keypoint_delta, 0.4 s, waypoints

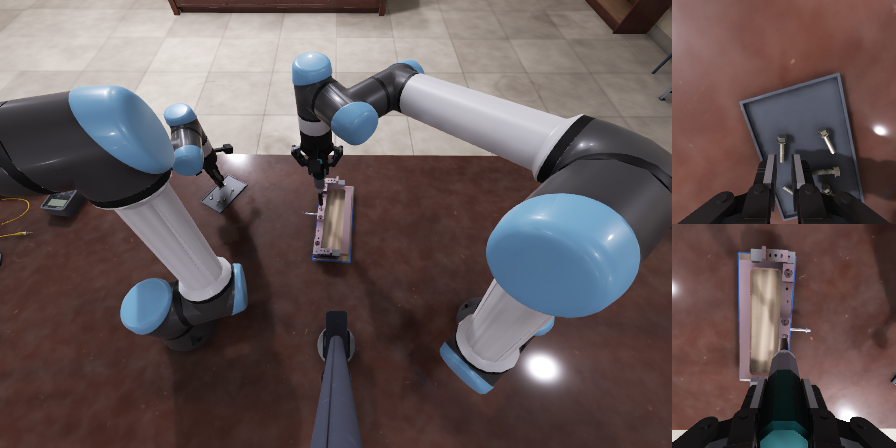R -48 598 517, -1 100 0, -100 -1 1, 29. L -421 796 634, 0 100 0, 68 0 -73, 13. Camera 847, 0 87 50, 100 0 0

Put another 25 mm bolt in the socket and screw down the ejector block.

R500512500490500500510501500 L500500500
